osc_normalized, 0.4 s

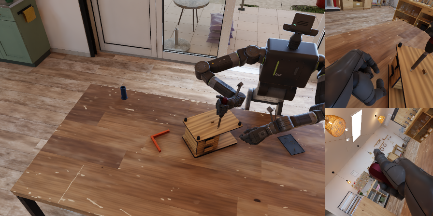R 547 -333 1128, 94 19 27, 17 -98 11, 0, tips 65 97 78, 21 36 83, 6 30 71, -11 29 66, -27 40 74. L 546 -220 971, -37 -65 -67, -87 49 0, 5, tips 17 -32 106, 18 -62 108, 6 -43 74, -10 -40 66, -21 -39 59. Base. Camera 1574 -375 2065, -70 -20 -69, -27 96 -1

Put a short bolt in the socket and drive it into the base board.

[-0.002, 0.003, 0.010, 0.000, 0.000, 0.000, 1.00, 0.000, 0.000, 0.000, 0.000, 0.000, 0.000, 0.000, 0.000, 0.000, 0.000, 0.000, 0.000, 0.000, 0.000, 0.000, 0.000, 0.000, 0.000, 0.000, 0.000, 0.000, 0.90, 0.000, 0.000, 0.000, 0.000, 0.000, 0.000, 0.000, 0.000, 0.000, 0.000, 0.000, 0.000, 0.000, 0.000, 0.000, 0.000, 0.000, 0.000]
